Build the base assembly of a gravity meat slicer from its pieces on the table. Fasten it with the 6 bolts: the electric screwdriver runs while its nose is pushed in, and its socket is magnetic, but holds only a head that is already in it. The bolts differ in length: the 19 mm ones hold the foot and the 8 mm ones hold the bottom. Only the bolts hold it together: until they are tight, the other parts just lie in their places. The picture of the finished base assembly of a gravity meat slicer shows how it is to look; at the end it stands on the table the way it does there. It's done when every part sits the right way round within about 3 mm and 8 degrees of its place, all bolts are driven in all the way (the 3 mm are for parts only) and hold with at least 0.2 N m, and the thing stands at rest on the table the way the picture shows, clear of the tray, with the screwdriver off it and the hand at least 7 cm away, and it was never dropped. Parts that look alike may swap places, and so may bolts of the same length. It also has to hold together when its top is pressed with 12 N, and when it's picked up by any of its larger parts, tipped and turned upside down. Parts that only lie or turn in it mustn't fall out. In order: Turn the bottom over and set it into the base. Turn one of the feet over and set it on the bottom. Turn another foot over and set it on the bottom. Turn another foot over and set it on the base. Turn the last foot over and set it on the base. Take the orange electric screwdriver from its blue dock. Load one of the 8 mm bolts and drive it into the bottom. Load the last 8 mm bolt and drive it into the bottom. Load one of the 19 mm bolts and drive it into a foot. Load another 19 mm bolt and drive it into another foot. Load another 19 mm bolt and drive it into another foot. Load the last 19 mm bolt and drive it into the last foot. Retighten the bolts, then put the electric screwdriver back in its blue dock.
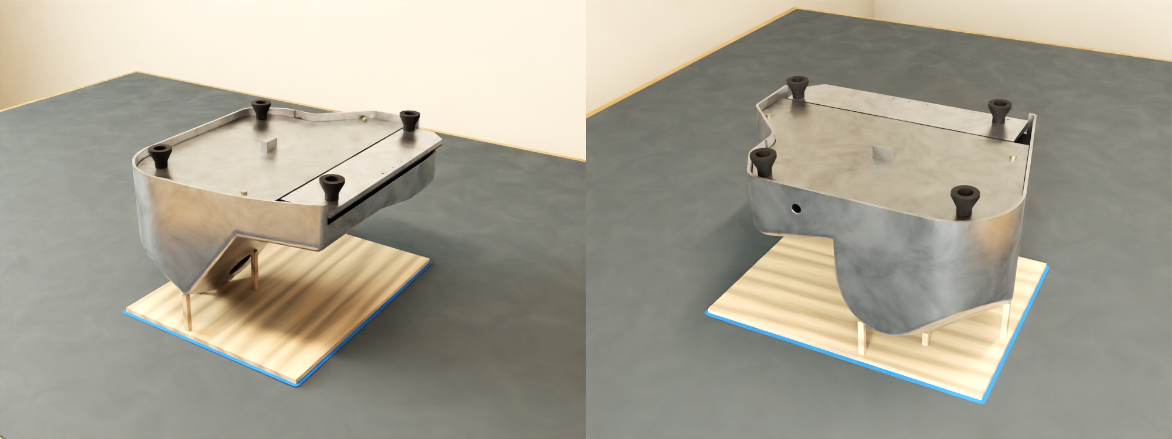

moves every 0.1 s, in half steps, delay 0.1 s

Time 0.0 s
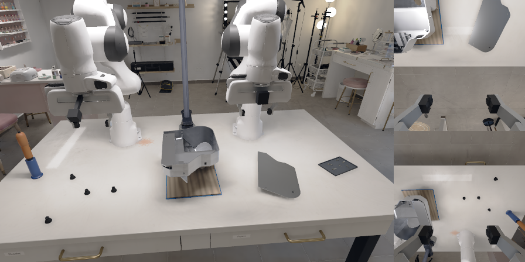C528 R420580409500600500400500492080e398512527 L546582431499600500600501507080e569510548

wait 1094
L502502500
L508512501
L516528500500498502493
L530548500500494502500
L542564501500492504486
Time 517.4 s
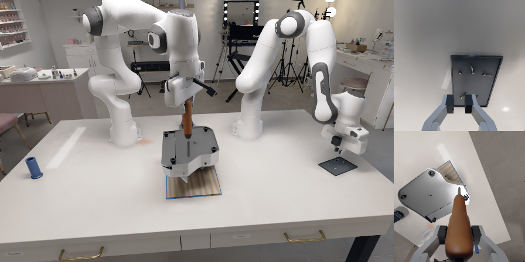C528 R489578435501600499457500410034e409514525 L665660491500600500542500409015e607521535

hold
hold
hold
hold
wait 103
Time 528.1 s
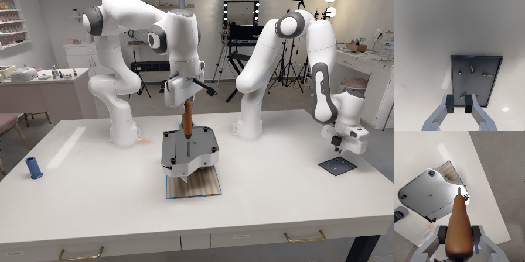C528 R489578435501600499457500410034e409514525 L665660491500600500542500409015e607521535

R498500500 L500504502500504500496
R496508502 L504510503500512500500
R496512502 L509520507500520500492
R498514500 L511528509500528500500
R500512500 L511530509500530500495
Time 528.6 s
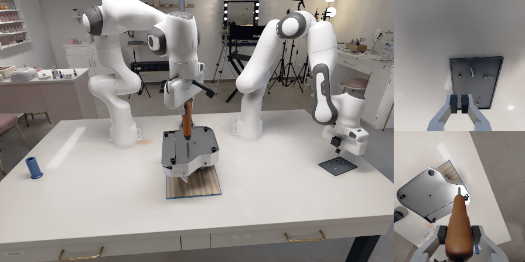C528 R489580435501600499457500410034e409514525 L666663492500600500532500405004e611524534

R500512500 L511522509500524500500
R500508500 L507518505500516500500
R500506500 L502520502
R500504500 L500520502
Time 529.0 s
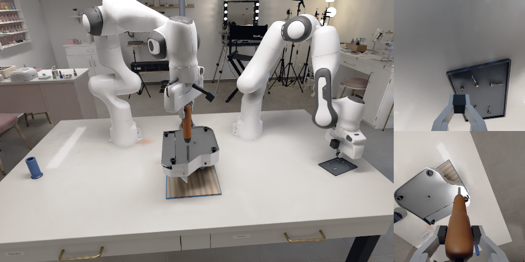C528 R488583435501600499457500410034e409514525 L668668493500600501517501401000e614526534

R500504500 L502514502
L500508500
R498504500 L500504500
L500502498
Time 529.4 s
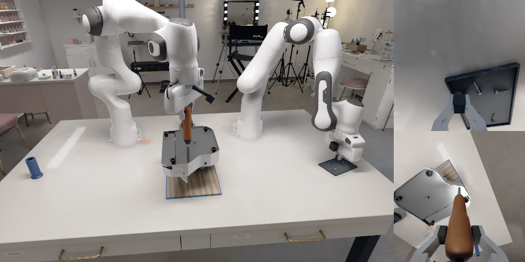C528 R488584435501600499457500410034e409514525 L668671493500600500517500401000e616528532

L500502496
L501502492
L501504490
L503504488
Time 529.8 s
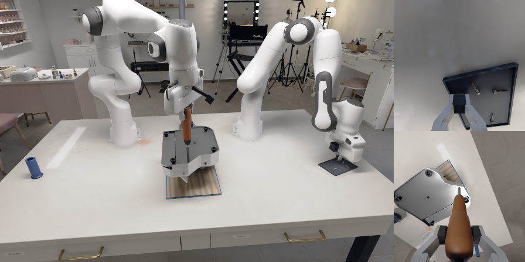C528 R488584435501600499457500410034e409514525 L668671492500600500517500401000e616528532

L502504486
L502506484
L500504486
L501504490
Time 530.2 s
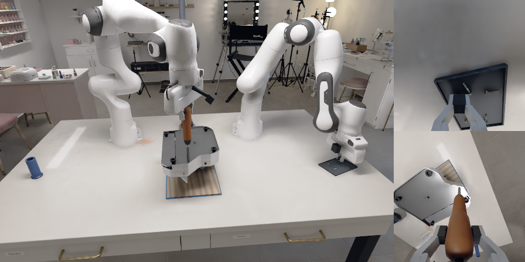C528 R488584435501600499457500410034e409514525 L669671489500600500517500401000e617529530

L501504494
L502502496
hold
L498498500
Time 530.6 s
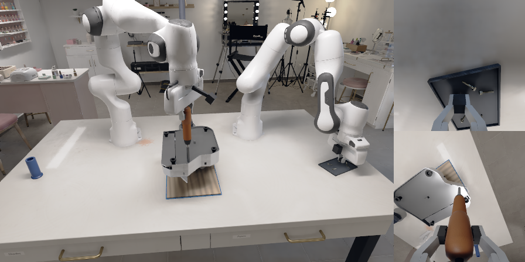C528 R488584435501600499457500410034e409514525 L670671488500600500517500401000e617529530

L492492503
L486484504500500500516
L482478502
L484480502
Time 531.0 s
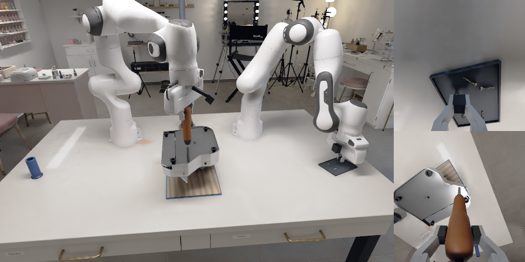C528 R488584435501600499457500410034e409514525 L667669488500600500517500401003e614527531

L490488501
hold
hold
hold
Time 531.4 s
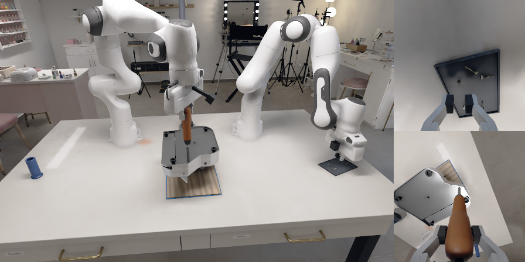C528 R488584435501600499457500410034e409514525 L666667488500600501517501401016e613525532

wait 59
R500500500 L500502500500500500503
R500502500 L500506500500494500500
R500504500 L498508498500488500496
R500504500 L498510498500486498500
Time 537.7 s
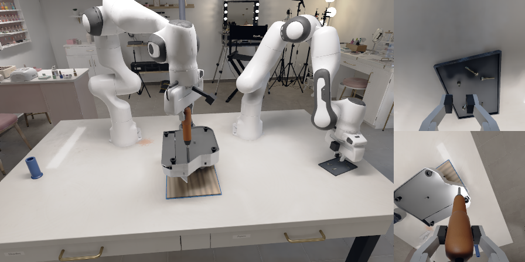C528 R488585435501600499457500410034e409514524 L665668488500600501521501402019e613526531

R500506500 L498510498500488498500
R500510500 L498514500500494500500
R500510500 L500516500
L500514500
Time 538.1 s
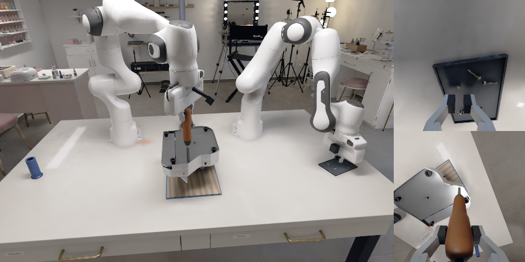C528 R488585435501600499457500410034e409514524 L665671488500600501526500404012e614528530

R498508500 L500510500
L500508500
L500506500
L500504500
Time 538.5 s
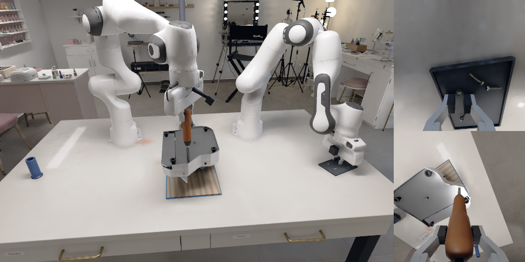C528 R488585435501600499457500410034e409514524 L665672488500600501526500403012e615529529

R500508500 L500504502
hold
hold
R500508500 L500502500
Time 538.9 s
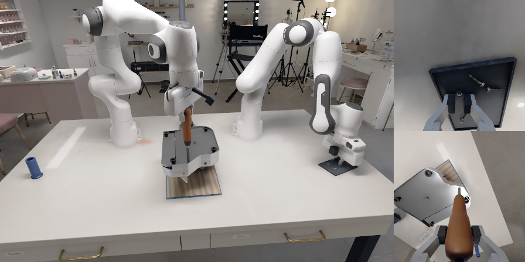C528 R488586435501600499457500410034e409514524 L665673488500600500526500403012e615529529

hold
hold
hold
R500510500
